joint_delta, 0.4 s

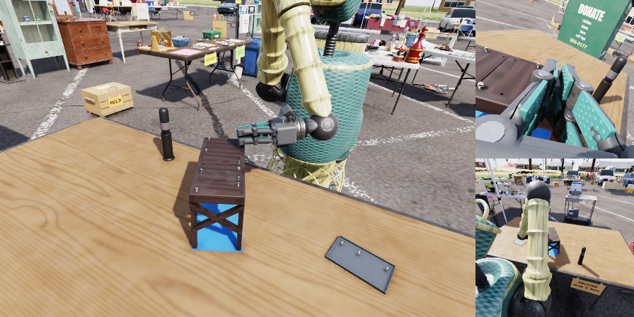R joints 149 -5 38 122 -87 -99 -28, 630 -108 229, 48 -87 -15, -88 -48 0, 6. Torso joints 436. Base. Camera 1244 162 564, -77 -36 -53, -45 89 5

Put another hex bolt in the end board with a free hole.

R496496500501502501506499 B500500500
